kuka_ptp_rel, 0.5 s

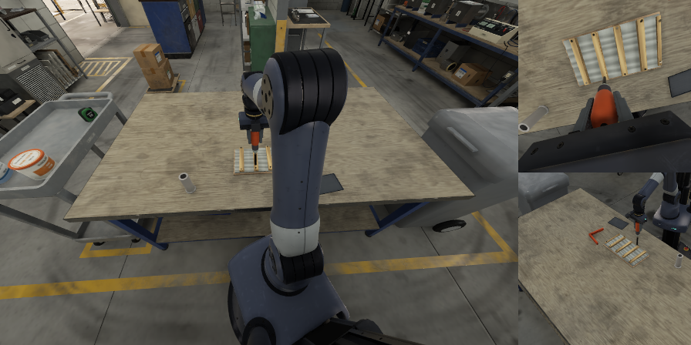R joints 11 27 82 0 72 7, 498 -86 207, 0 0 -100, -31 -95 0, 34. Torso joints 430. Base. Camera 9 122 688, 55 -25 -80, -42 -91 0

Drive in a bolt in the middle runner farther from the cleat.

GRIP(24.3)
